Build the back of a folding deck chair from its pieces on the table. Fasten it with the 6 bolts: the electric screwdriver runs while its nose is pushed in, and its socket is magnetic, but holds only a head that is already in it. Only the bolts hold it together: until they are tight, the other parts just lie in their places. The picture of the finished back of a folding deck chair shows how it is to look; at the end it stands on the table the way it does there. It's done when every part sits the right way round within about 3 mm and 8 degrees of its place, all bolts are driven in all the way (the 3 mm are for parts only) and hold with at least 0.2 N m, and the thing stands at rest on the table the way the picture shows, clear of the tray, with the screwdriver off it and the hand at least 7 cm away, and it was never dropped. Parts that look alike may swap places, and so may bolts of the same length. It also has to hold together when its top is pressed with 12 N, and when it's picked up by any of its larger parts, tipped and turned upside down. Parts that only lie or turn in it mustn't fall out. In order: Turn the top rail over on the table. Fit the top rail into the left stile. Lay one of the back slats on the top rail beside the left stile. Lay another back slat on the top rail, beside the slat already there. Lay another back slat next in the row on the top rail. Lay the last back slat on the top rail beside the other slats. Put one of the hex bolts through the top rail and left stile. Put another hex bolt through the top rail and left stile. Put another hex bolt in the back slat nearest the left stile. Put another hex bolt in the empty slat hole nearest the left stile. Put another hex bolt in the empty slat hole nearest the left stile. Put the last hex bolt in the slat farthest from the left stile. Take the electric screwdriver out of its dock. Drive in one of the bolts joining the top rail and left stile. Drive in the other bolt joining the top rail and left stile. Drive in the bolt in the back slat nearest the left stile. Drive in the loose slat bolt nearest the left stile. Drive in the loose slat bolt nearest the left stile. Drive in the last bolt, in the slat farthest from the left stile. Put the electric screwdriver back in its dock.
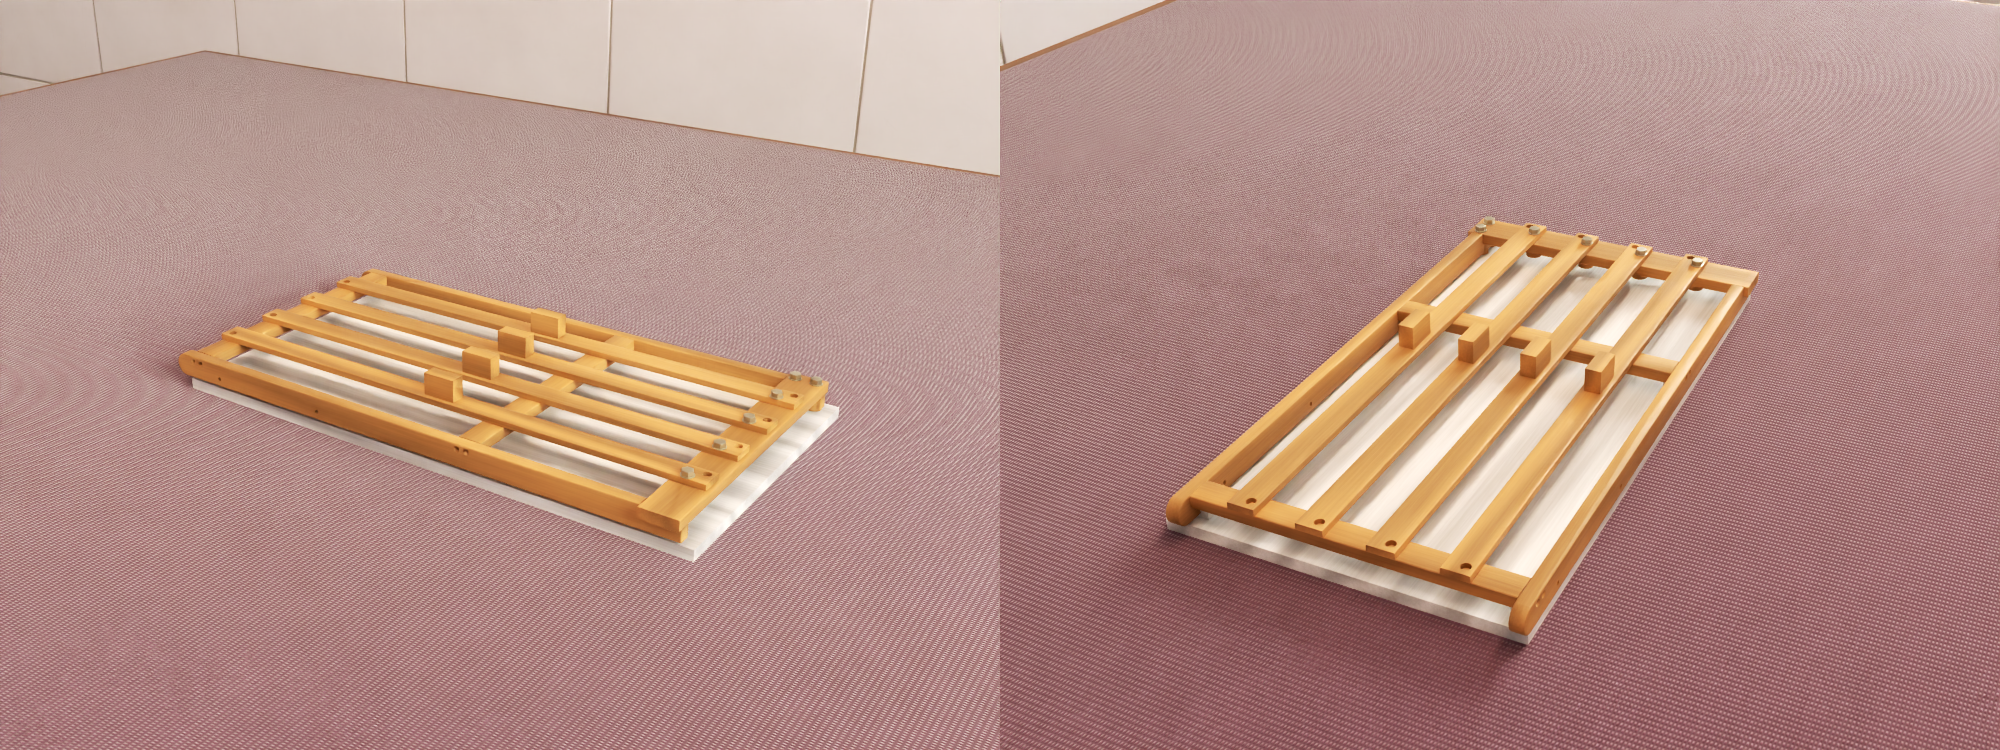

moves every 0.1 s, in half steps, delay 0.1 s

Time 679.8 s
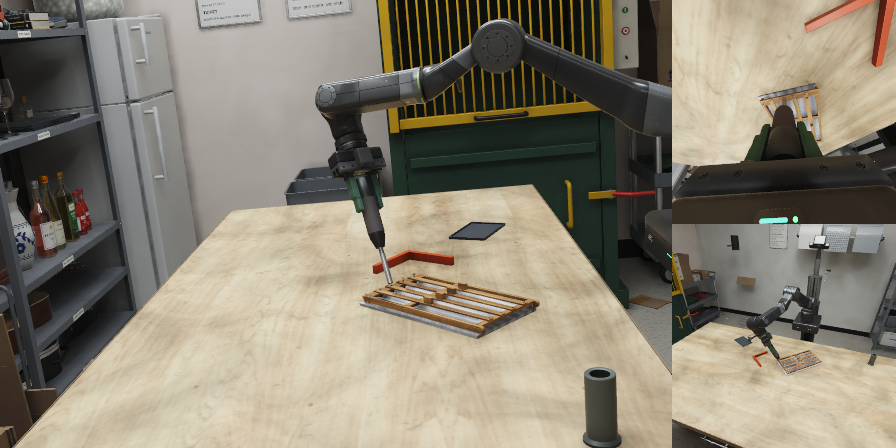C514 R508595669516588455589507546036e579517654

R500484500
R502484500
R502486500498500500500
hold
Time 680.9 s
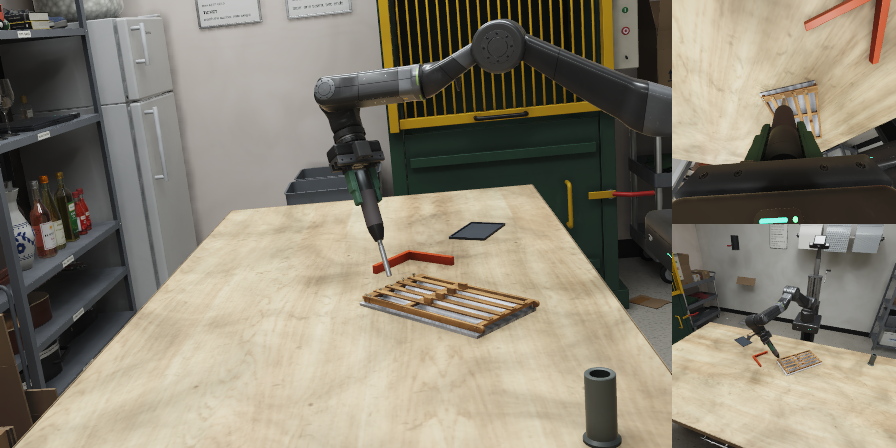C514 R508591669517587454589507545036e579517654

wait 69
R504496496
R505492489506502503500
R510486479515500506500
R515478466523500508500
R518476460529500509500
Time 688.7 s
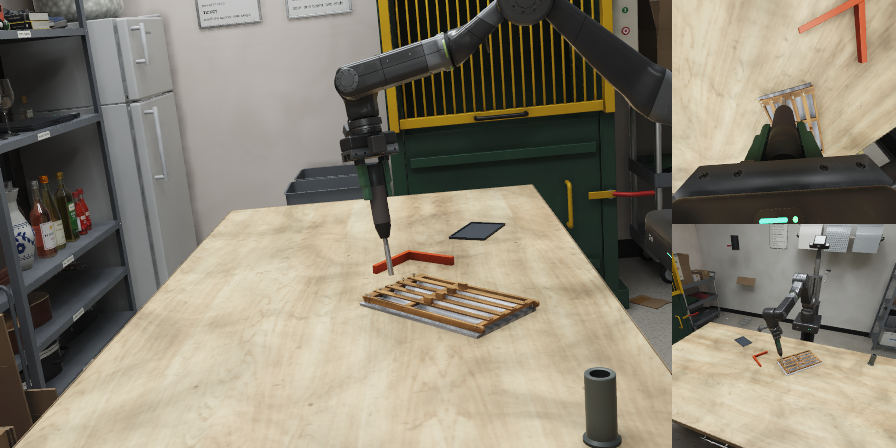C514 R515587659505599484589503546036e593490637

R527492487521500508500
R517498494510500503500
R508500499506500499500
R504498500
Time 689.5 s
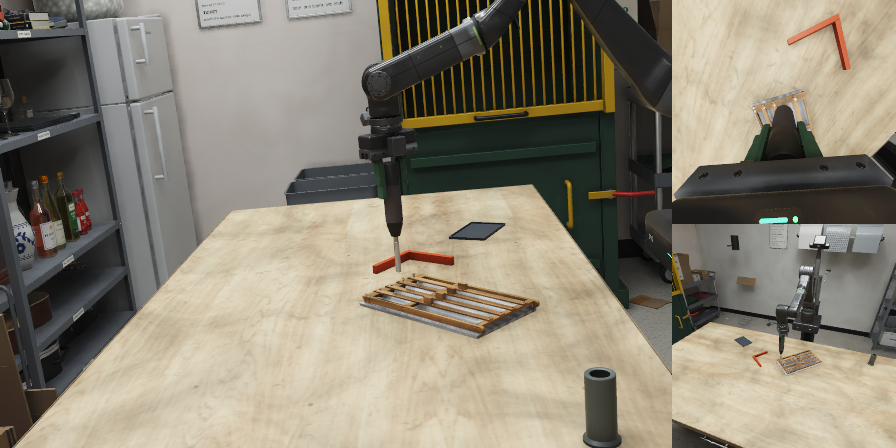C514 R520586657500600499589500546036e598484632

hold
hold
hold
hold
R502496500
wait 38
R506498495
R509500491
R509502489
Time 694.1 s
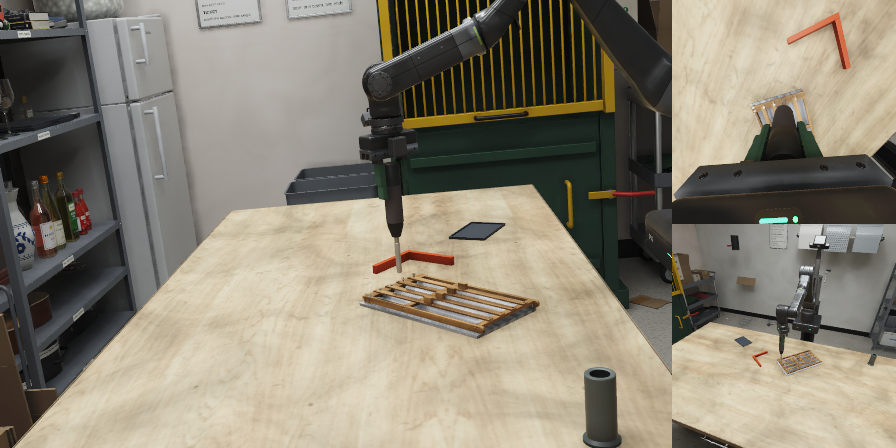C514 R521587656500600499589500546036e598484632

R507502491
R506502495
hold
hold
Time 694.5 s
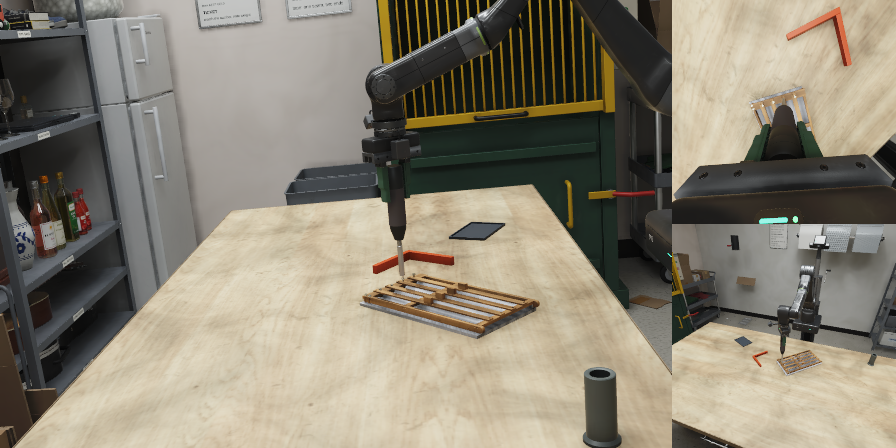C514 R521588655500600499589500546036e599484632

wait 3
R504496500
R504498498
R504500498
R502504500
R502506500
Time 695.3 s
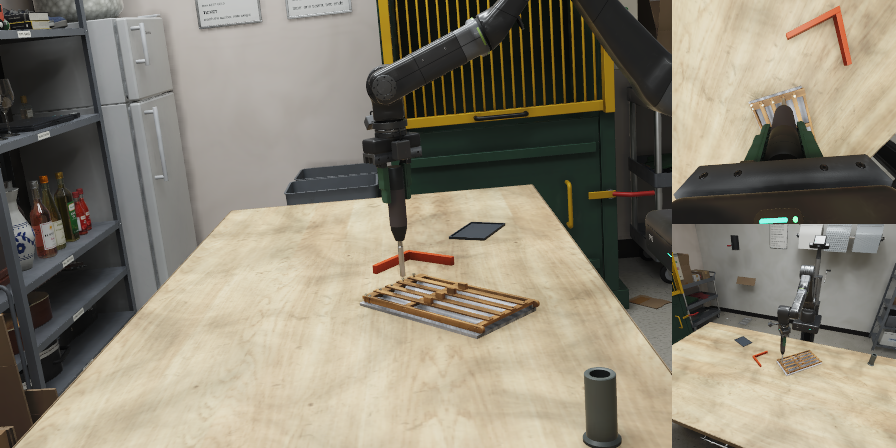C514 R522588655500600499589500546036e599484631

R502506500
R502508500
hold
hold
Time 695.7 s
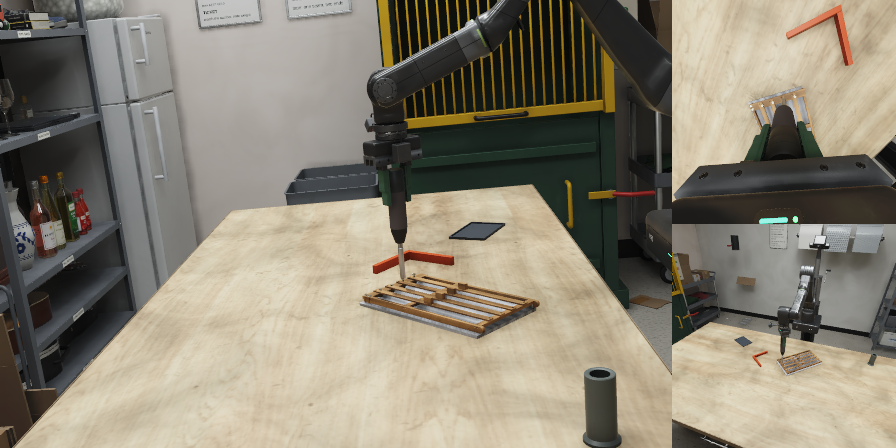C514 R522590655500600499589500546036e598484632

hold
hold
hold
R504502500
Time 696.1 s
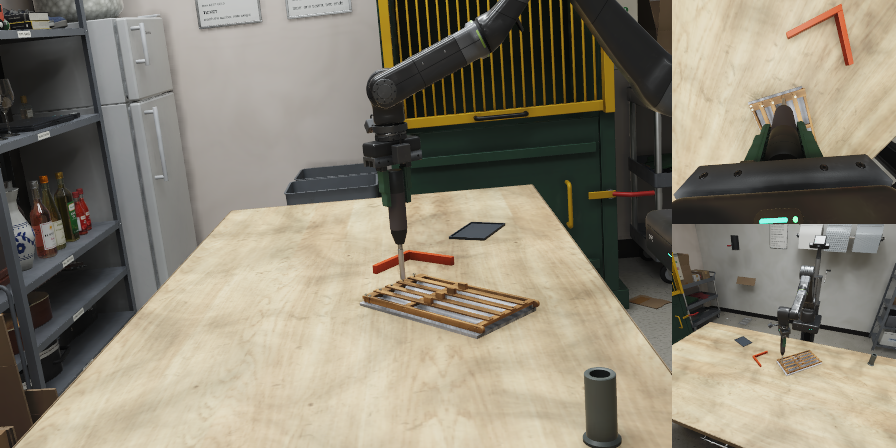C514 R522590655500600499589500546036e598484632

R504504500
hold
R502504502
R502506502
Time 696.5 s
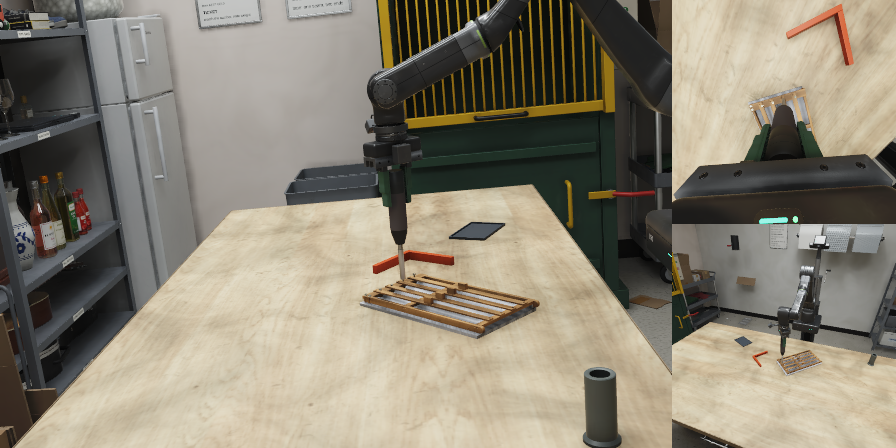C514 R522590655500600499589500546036e598484632

hold
hold
hold
R504506500
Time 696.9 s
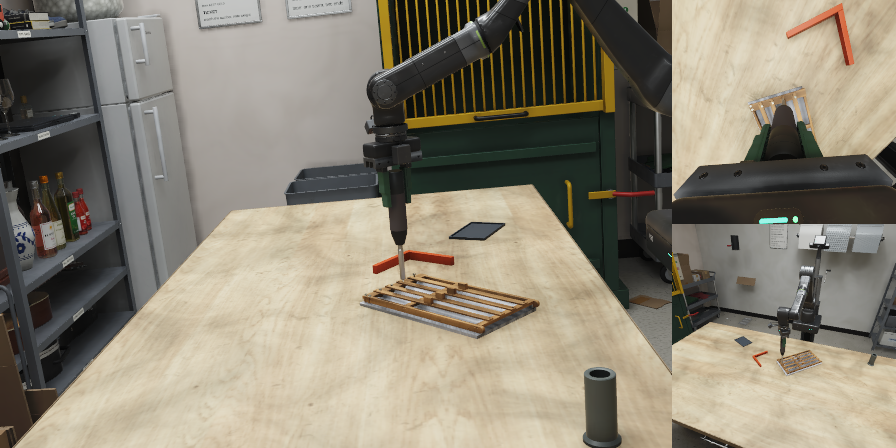C514 R522591655500600499589501546036e598485632

hold
hold
R502504500
hold
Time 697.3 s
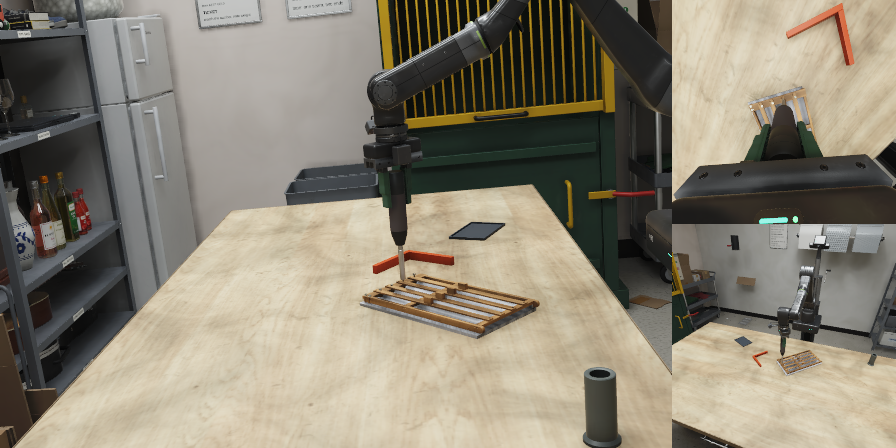C514 R522591655500600499589501546036e598485632

R502506500
hold
hold
R504506500
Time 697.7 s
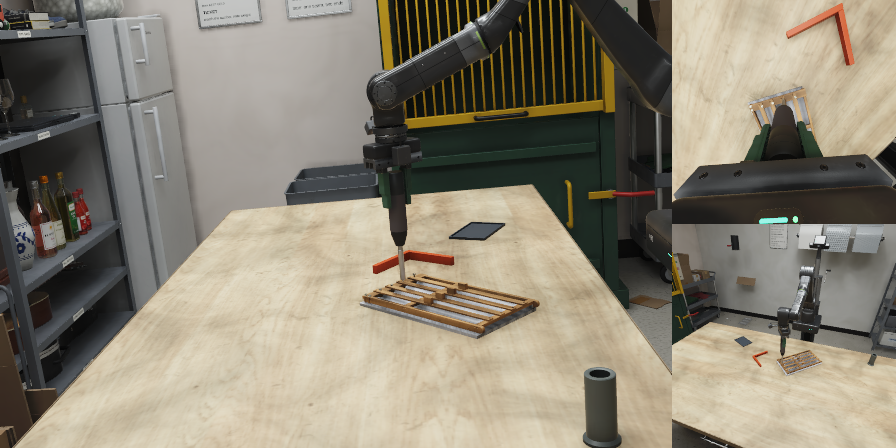C514 R522591655500600499589500546036e598485632

hold
hold
hold
R502506500
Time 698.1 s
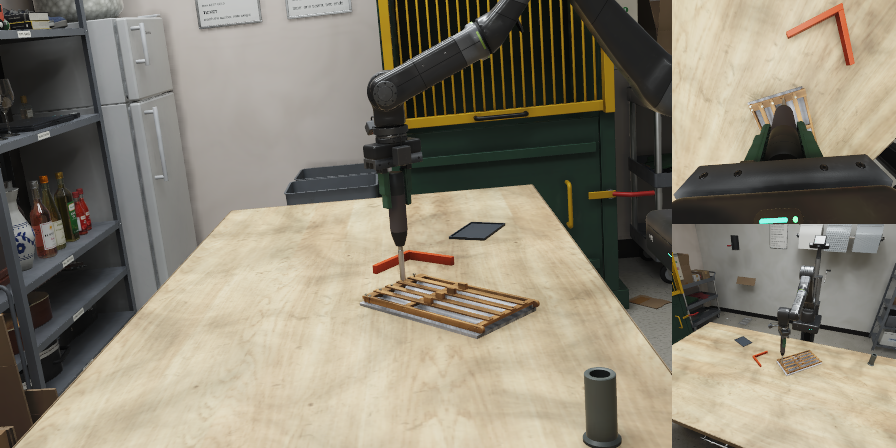C514 R522591655500600499589501546036e598485632

hold
hold
R504506500
hold
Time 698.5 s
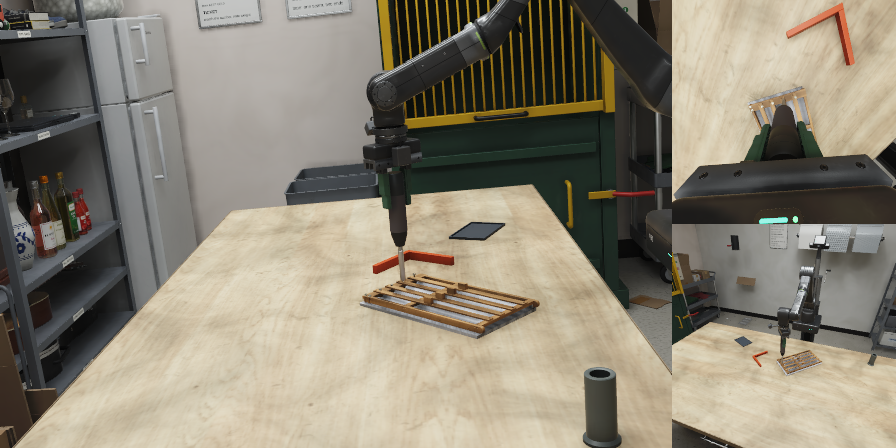C514 R522591655500600499589500546036e598485632

hold
R502506500
hold
hold
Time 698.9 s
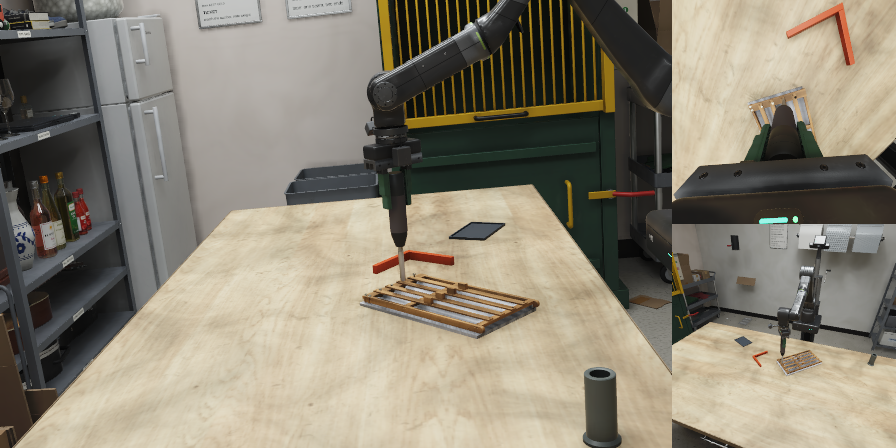C514 R522591655500600499589500546036e598485632

R504506500
hold
hold
R502506502
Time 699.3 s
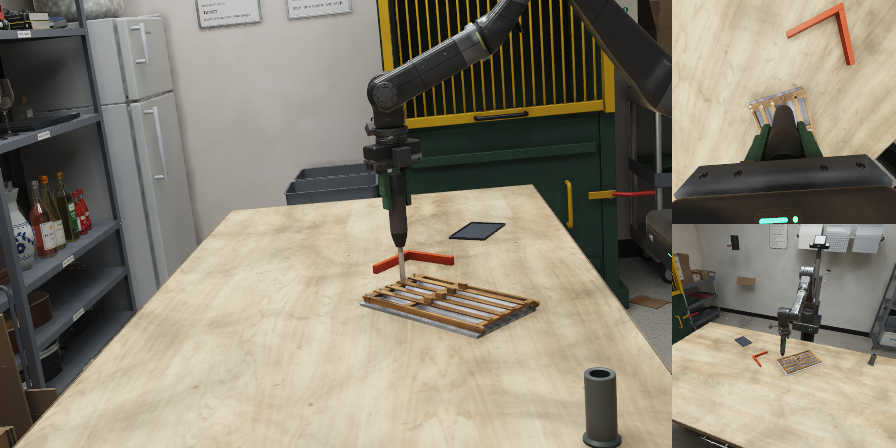C514 R522592655500600499589500546036e598485632

hold
R504508500
hold
R504506500
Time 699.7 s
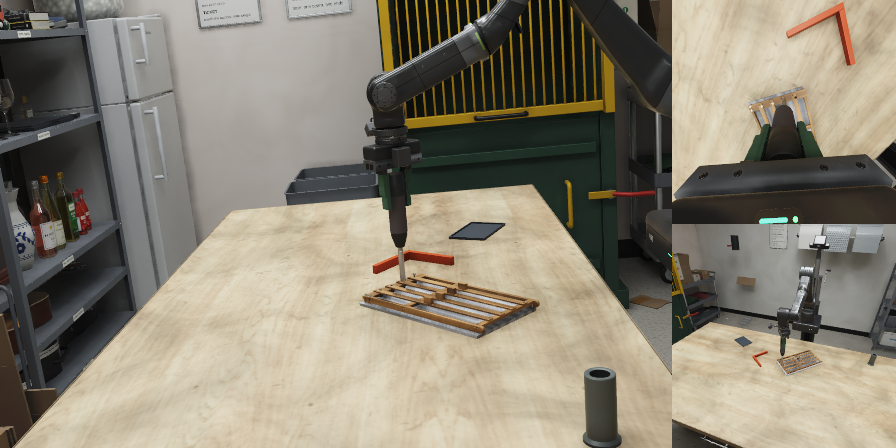C514 R522592655500600499588500547036e597485632

hold
hold
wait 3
R502508500
hold
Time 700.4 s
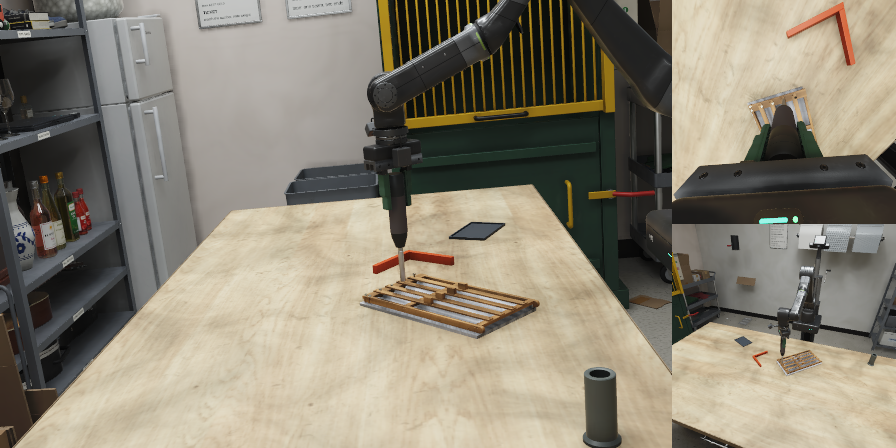C514 R522592655500600499589501546036e597485632

hold
hold
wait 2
R504506500
R504502500
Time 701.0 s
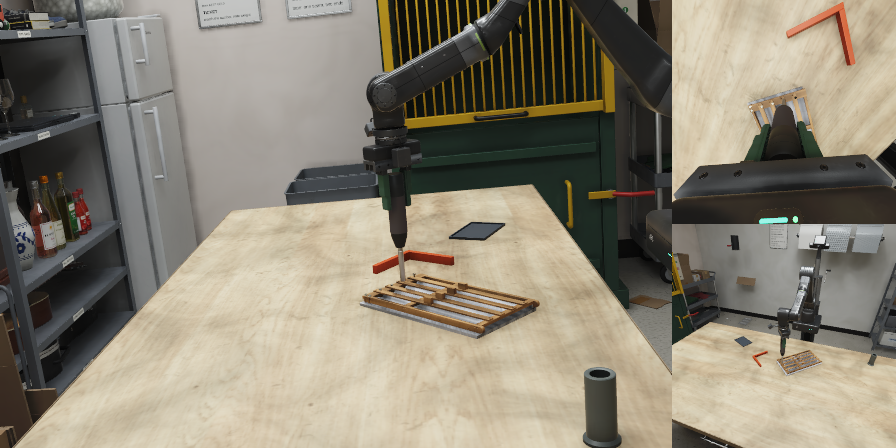C514 R522592655500600499589500546036e597485632

R504496500
R504494502498500500500
R503496506496500498500
R496498519487500495500
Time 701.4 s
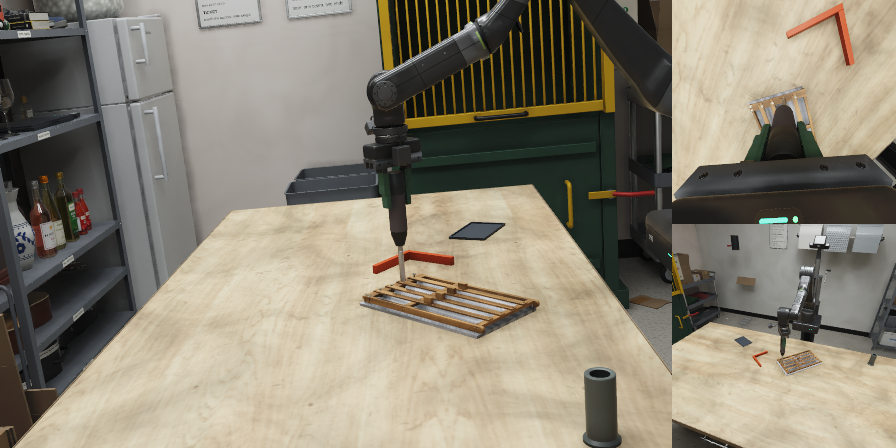C514 R522591655500600498589501546036e598485632

R491498533477500490500
R489502543473500489500
R485504546473500491500
R485506548471500491500
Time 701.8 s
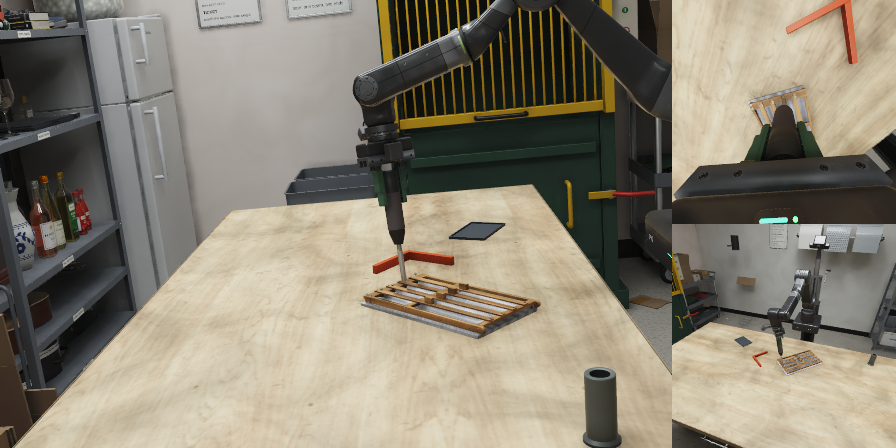C514 R520591661507598482589502546036e593491640

R487510548471500491500
R488510541473502493500
R489508533477502494500
R494500521485500496500
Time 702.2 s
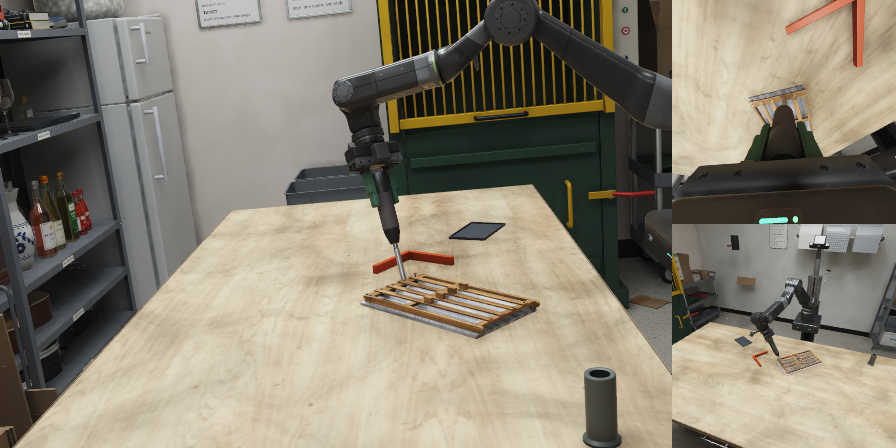C514 R516594671514591460589506545036e585506653

R499490510492500497500
R500482502
R502482498
R502484498
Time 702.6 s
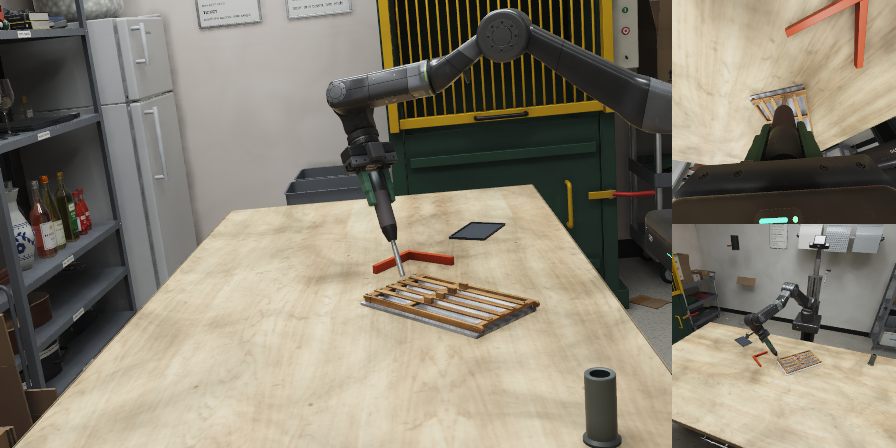C514 R515593674516587453589507545036e583512657

R502486498
hold
hold
hold
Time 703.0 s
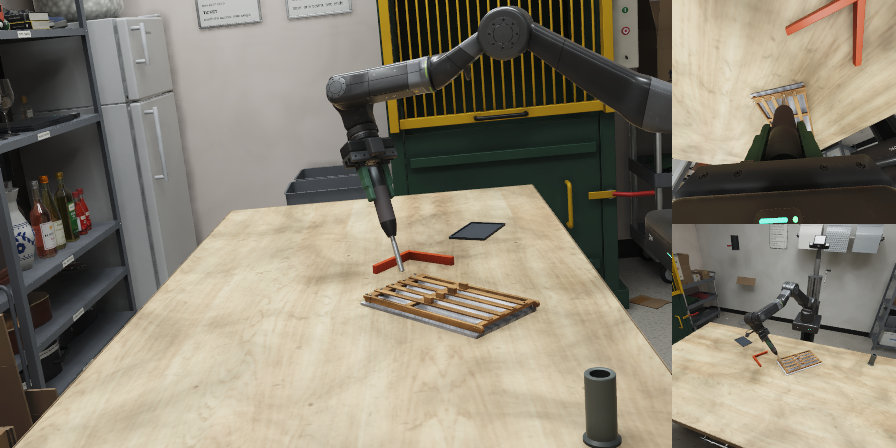C514 R515591674516587453589507545036e583511657

hold
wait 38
R503494494502500502500
R504490485508500503500
R509486475517500506500
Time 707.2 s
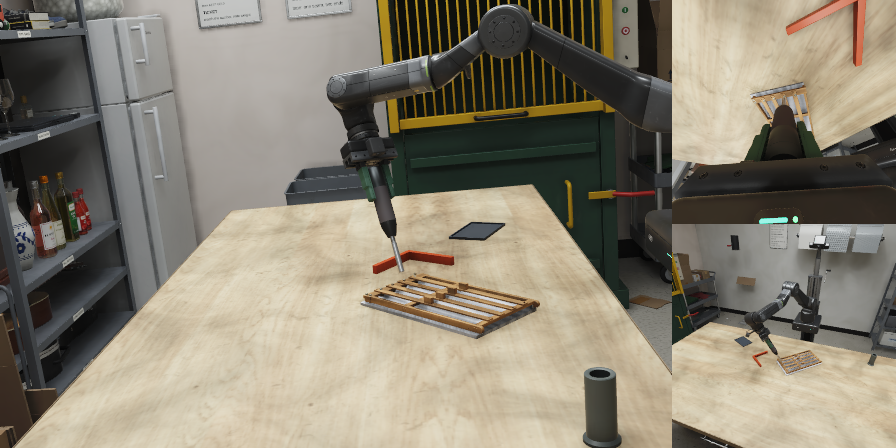C514 R515591674515588455589507545036e584510657

R516480464525500509500
R522476461529500509500
R526478465531500509500
R531482473531500511500
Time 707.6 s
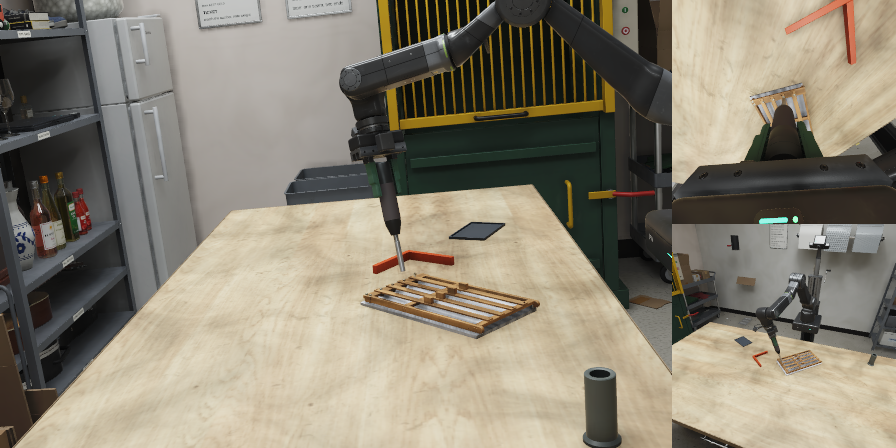C514 R520587666509597476589503546036e592493644

R538484480531500511500
R537488486527500509500
R523494492517498506500
R512498497508498501500
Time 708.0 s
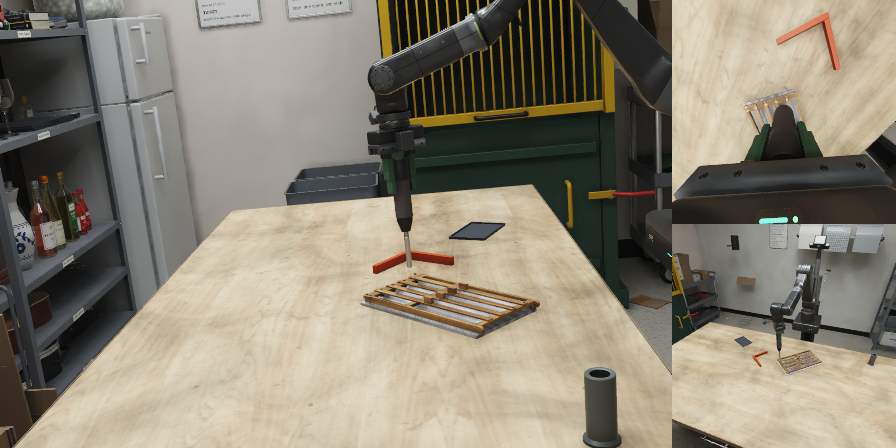C514 R526586662502600495589501546036e600483637

R506500499504500500500
R506498497
R506496499502500502500
hold
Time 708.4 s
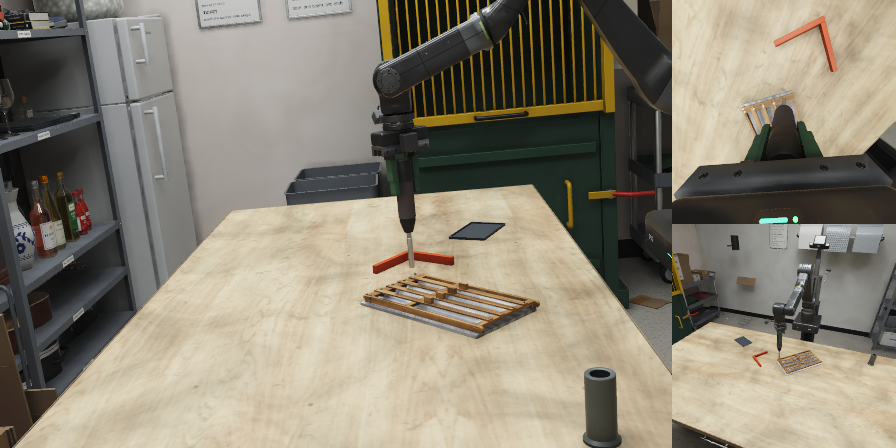C514 R527586662501600498588500547036e602481635

R502496500
hold
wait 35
R502496498
R504498496
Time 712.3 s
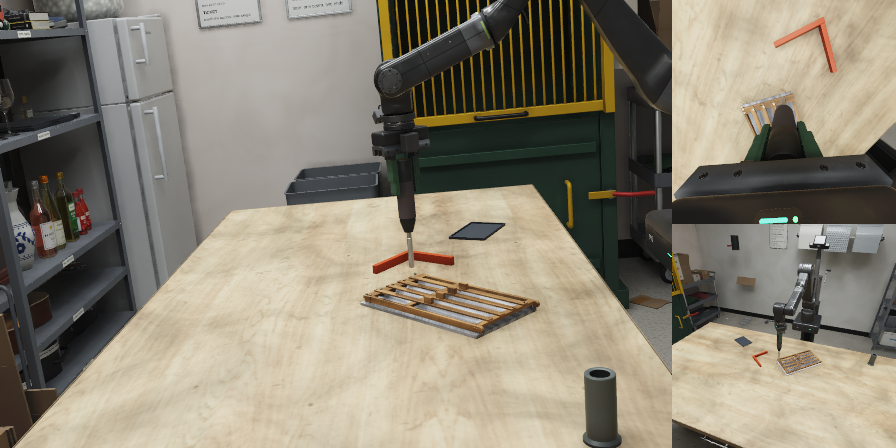C514 R527586662501600498588500547036e602481635

R507502491
R509504489
R507504491
R504502496
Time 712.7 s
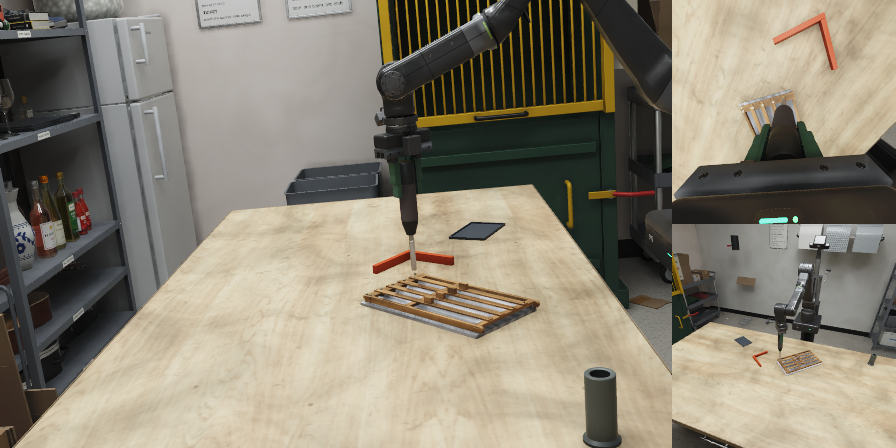C514 R528588660501600498588500547036e602481635

hold
hold
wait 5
R502500500
R502504500
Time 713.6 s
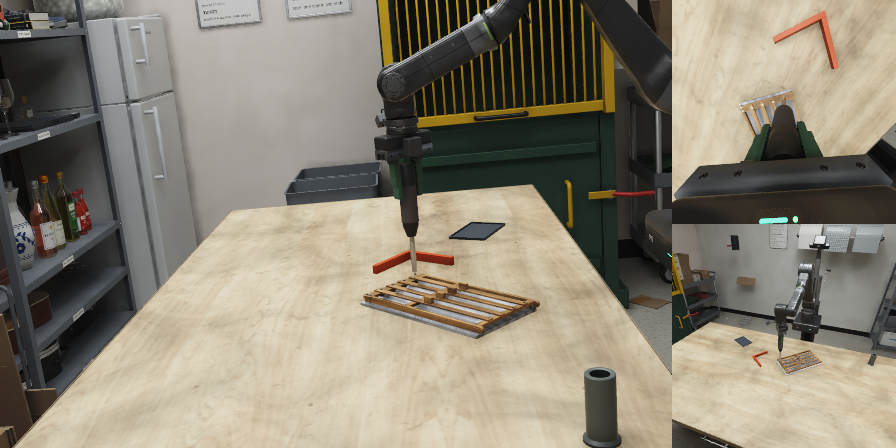C514 R528588660501600498588500547036e602481634

R502506500
R502506500
R502508500
hold
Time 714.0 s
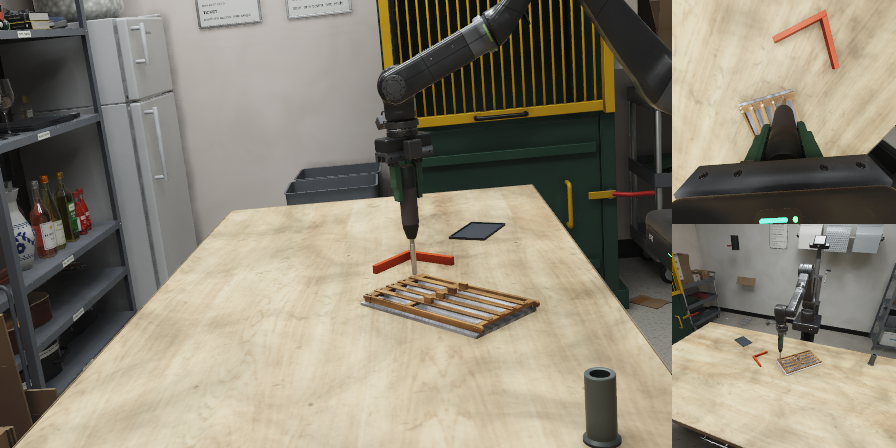C514 R528590660501600498588500547036e602482634

hold
hold
hold
hold
R502504498
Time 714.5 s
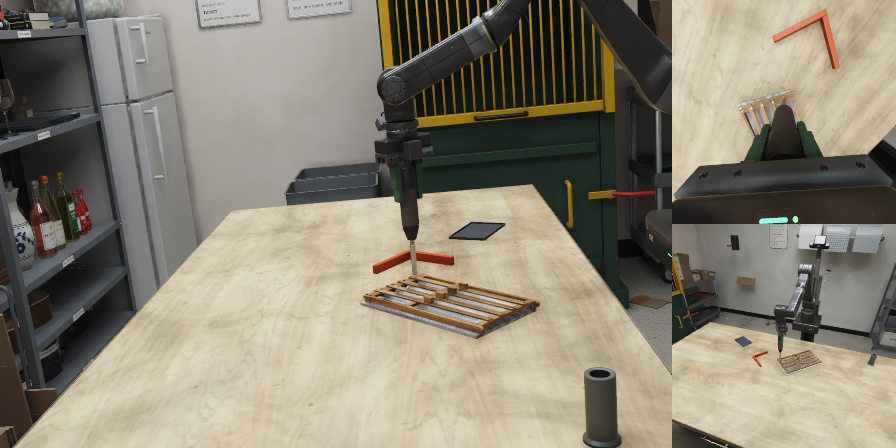C514 R528590660501600498588500547036e601482635

hold
R502504500
R502504500
R502506500
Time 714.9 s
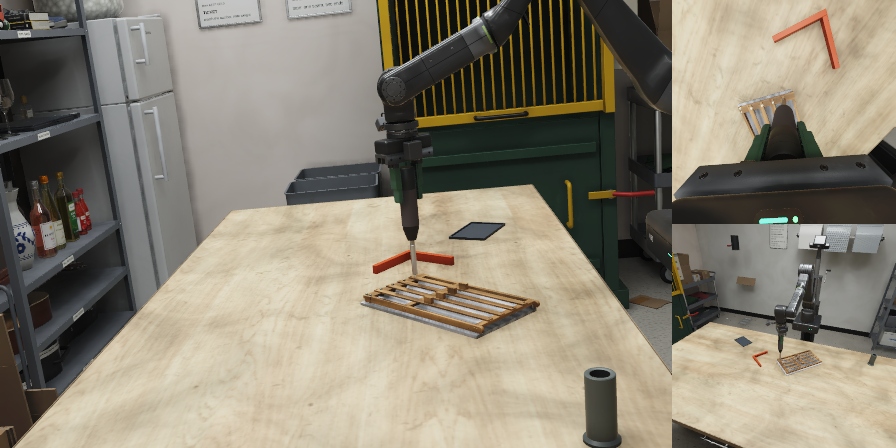C514 R528590660501600498588500547036e601482635

hold
hold
hold
hold
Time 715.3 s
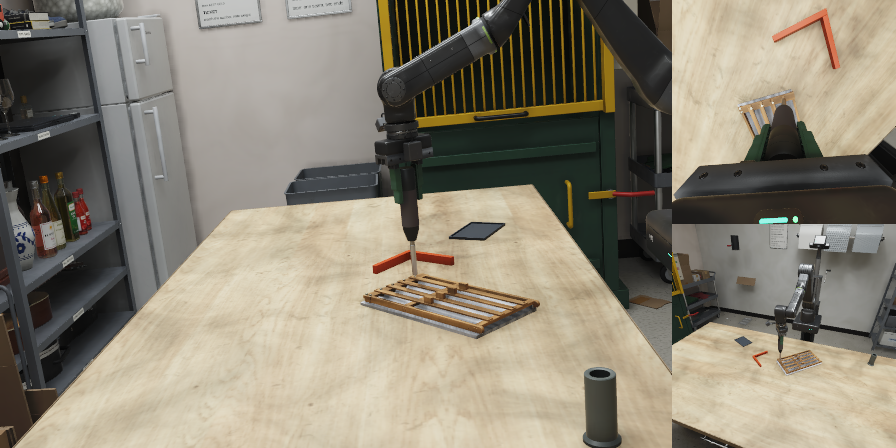C514 R528591660501600498588500547036e601482635

R502506500
hold
hold
hold
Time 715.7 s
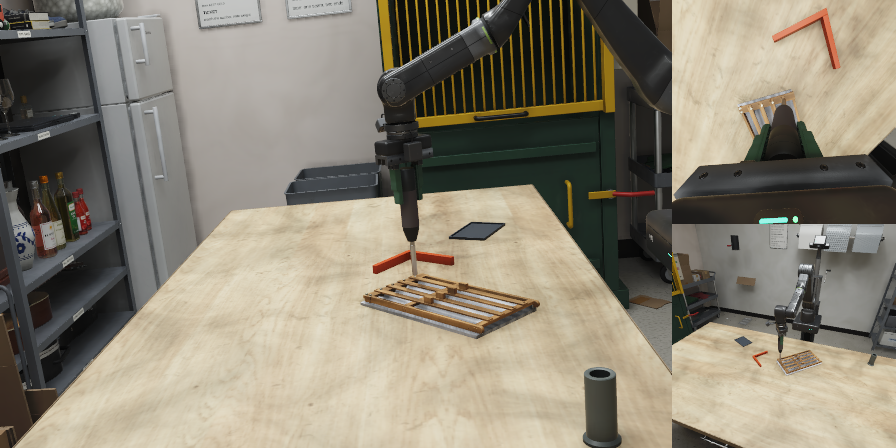C514 R528591660501600498588500547036e601482635

hold
R502506500
hold
hold
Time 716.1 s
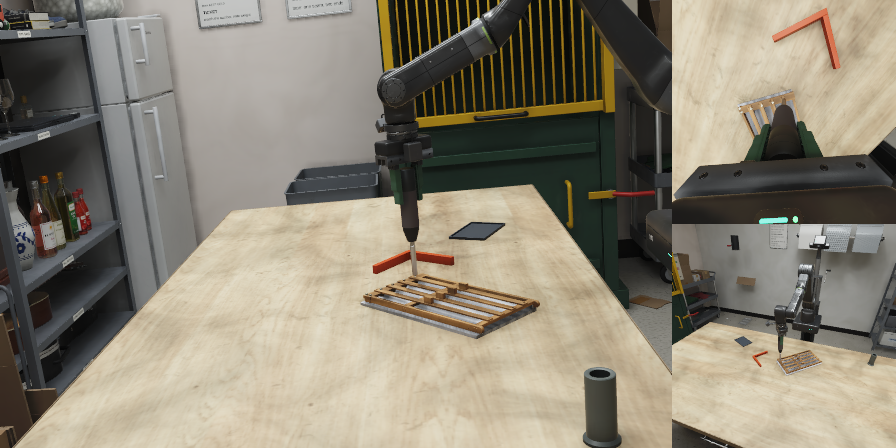C514 R528591660501600498588500547036e601482635

hold
hold
R502506500
hold
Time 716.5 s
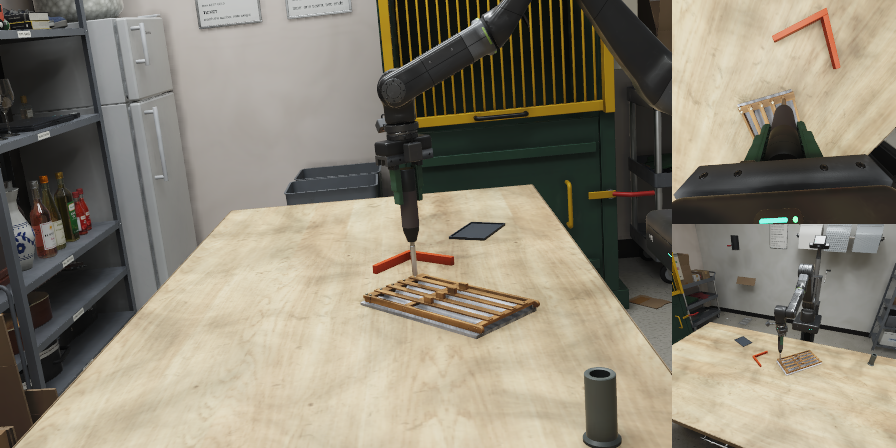C514 R528591660501600498588500547036e601482635

hold
hold
hold
R502506498
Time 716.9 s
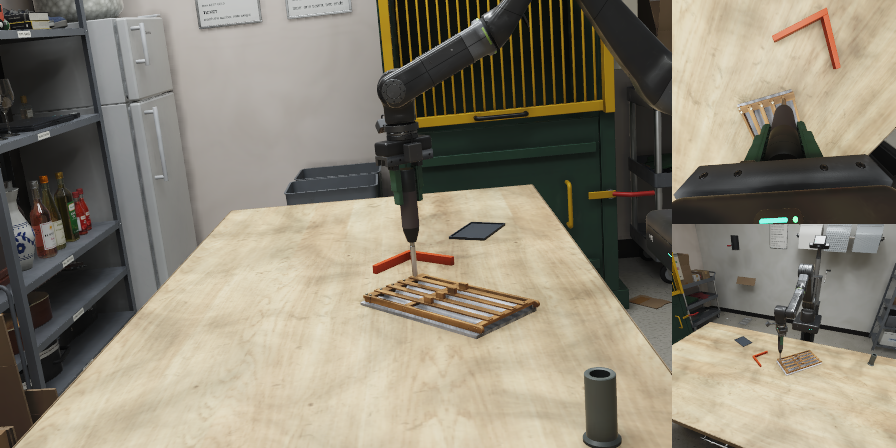C514 R528591660501600498588500547036e601482635

hold
hold
hold
R502506500
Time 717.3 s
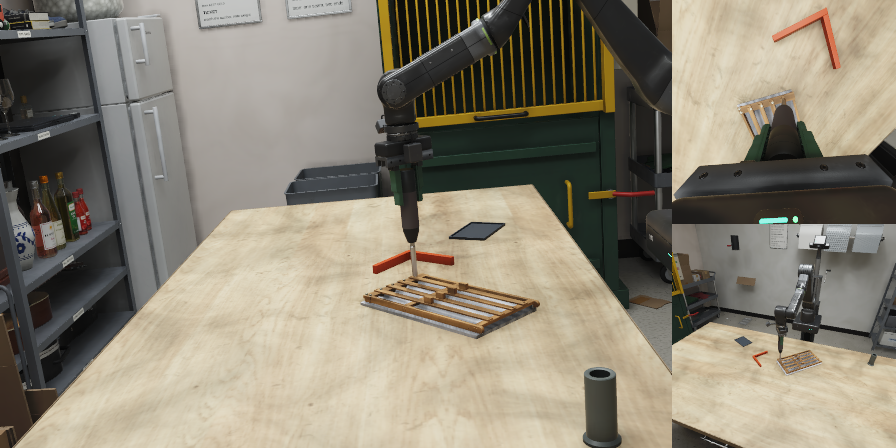C514 R528591660501600498588500547036e601482634

hold
hold
hold
hold
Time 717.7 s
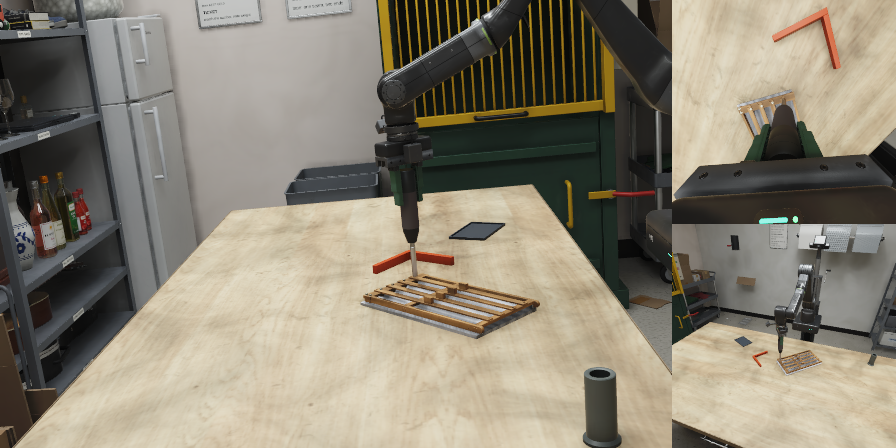C514 R528592660501600498588500547036e601483635

R502506500
hold
hold
hold
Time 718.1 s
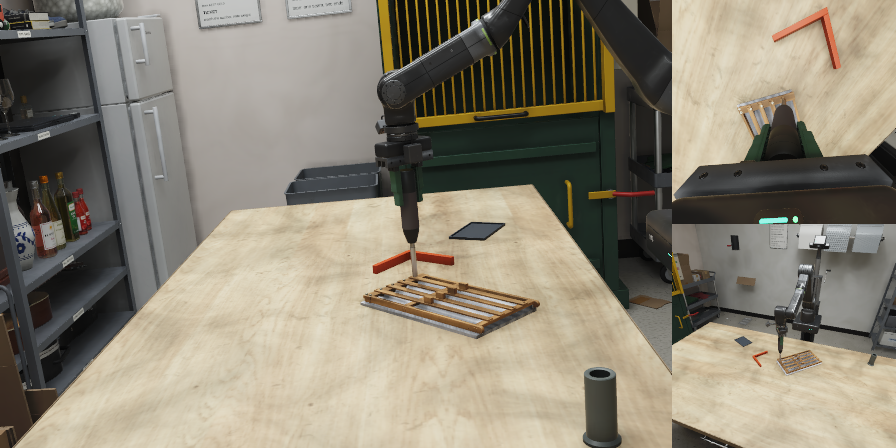C514 R528592660501600498588500547036e601483635

hold
R502506500
hold
hold
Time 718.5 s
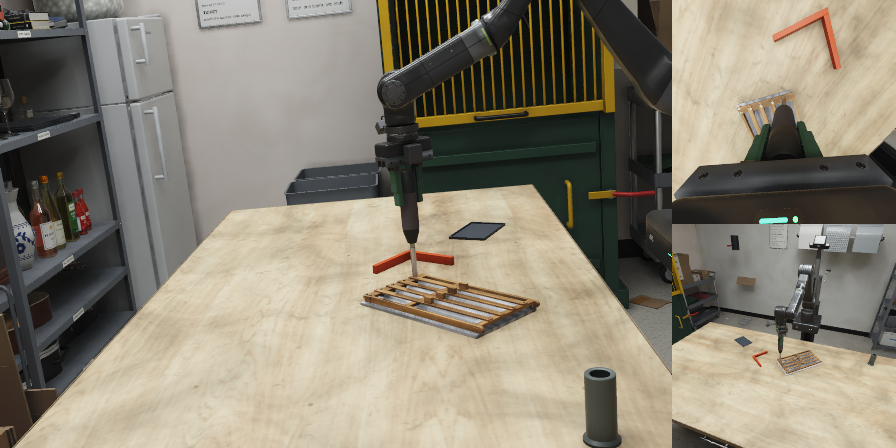C514 R528592660501600498588500547036e600483635

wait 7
R502502500
R502496500
R500494504498500500500
R499496512492500499500
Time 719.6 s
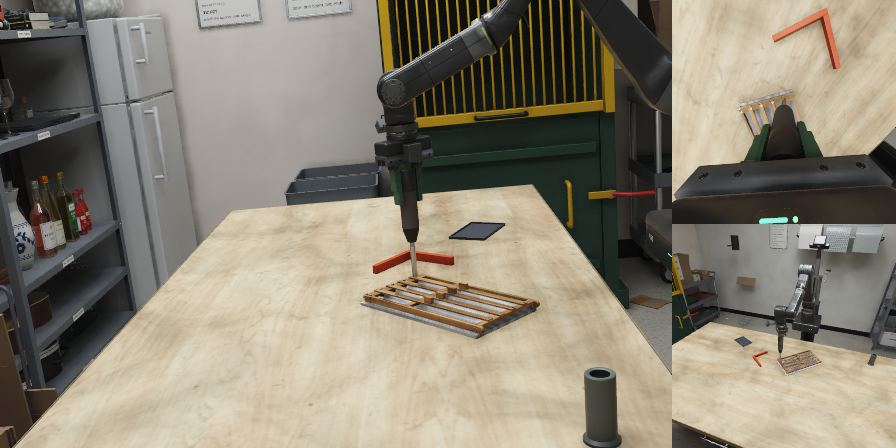C514 R528591661502600497588500547036e601483635

R495500529481502494500
R491502543471502491500
R485506552467500489500
R484508554469500489500
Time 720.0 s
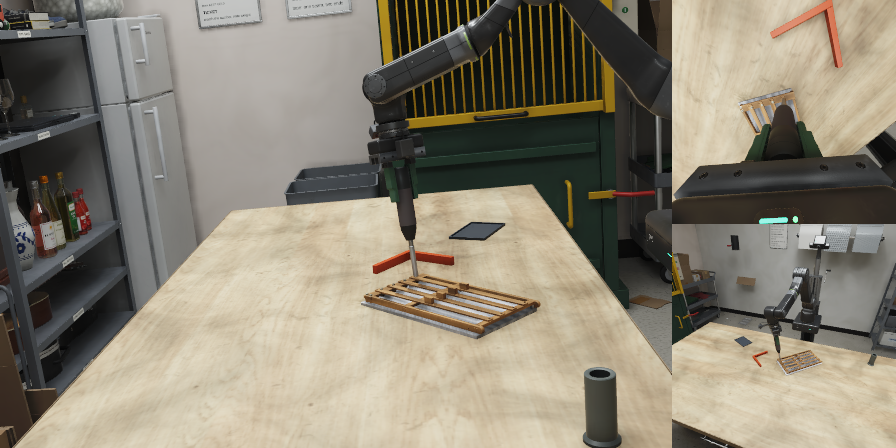C514 R526591667507598479589503546036e597488642

R483512552471500489500
R485514548471500491500
R490508535477500494500
R496496519486500497500
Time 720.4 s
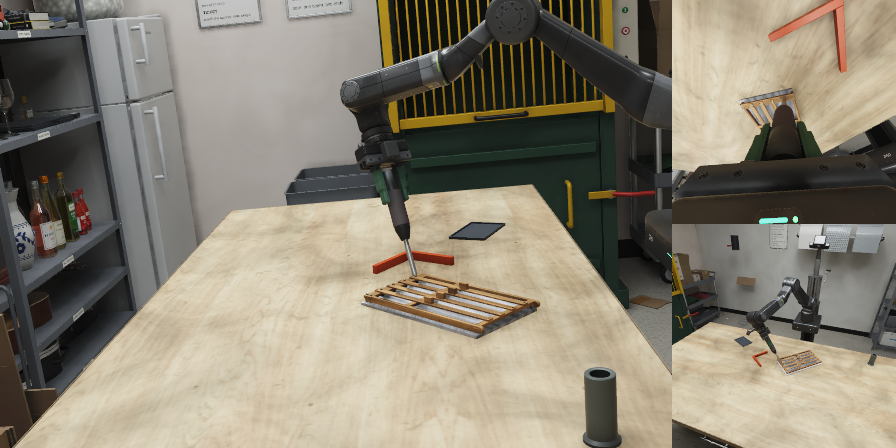C514 R522595679516588455589507545036e586507659

R499484506494500499500
R500480498
R500482498
R502486498
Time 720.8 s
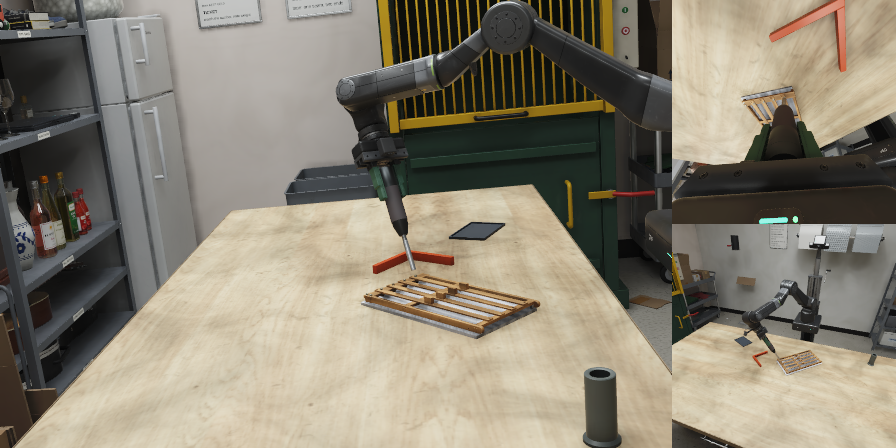C514 R522592680517586453589508545036e586509661

R502490500
hold
hold
hold
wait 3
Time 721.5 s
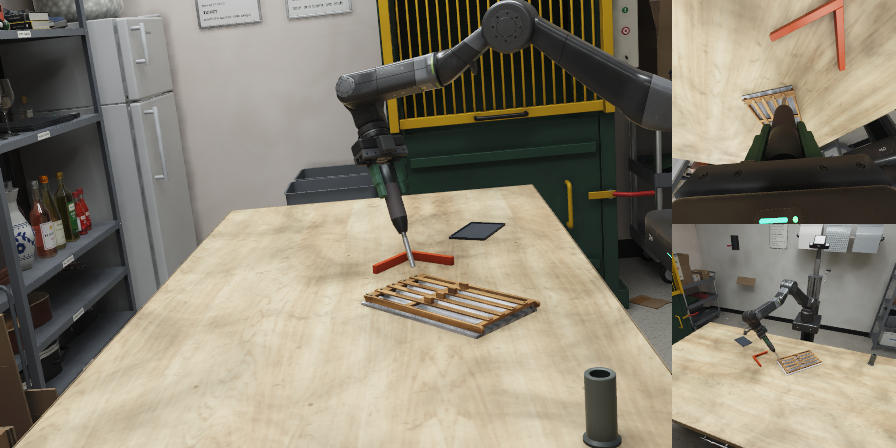C514 R522591680517587453589508545036e586508660

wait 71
R505492489506500501500
R510486477515500504500
R514476464523500508500
R516468462531500511500
